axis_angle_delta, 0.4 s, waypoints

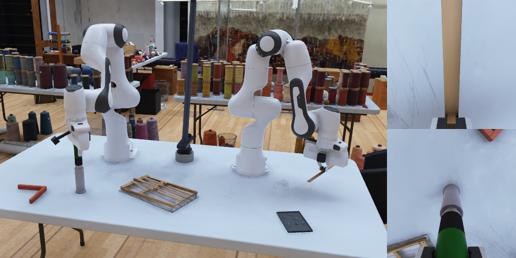R 490 -358 191, 0 0 -100, -71 -71 0, 32. L 182 699 100, 0 -1 -100, 49 87 -1, 7. Camera 1976 464 808, -93 -20 -30, -21 98 2

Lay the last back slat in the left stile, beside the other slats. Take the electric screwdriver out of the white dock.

right position: 0.0 0.0 0.0; rotation: 0.56 -0.83 0.02 0.2; gripper: 0.0
left position: 8.8 -9.6 9.6; rotation: 0.08 -0.64 -0.76 0.2; gripper: 0.0
